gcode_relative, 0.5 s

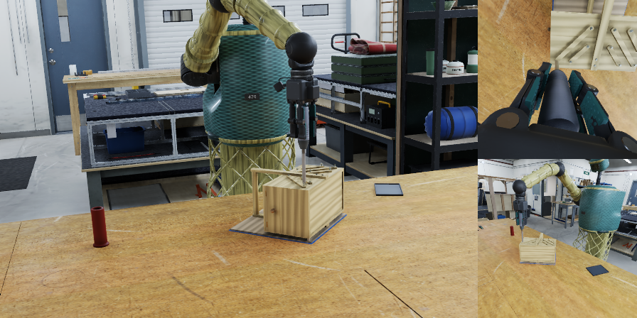R 904 110 327, 0 0 -100, -69 72 0, 32. Base. Camera 2517 -99 626, -97 1 -22, 3 100 -5

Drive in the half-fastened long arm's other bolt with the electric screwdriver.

G91 G1 X1.0 Y-0.9 Z-0.4 A0.0 B0.0 C0.0 S22.8
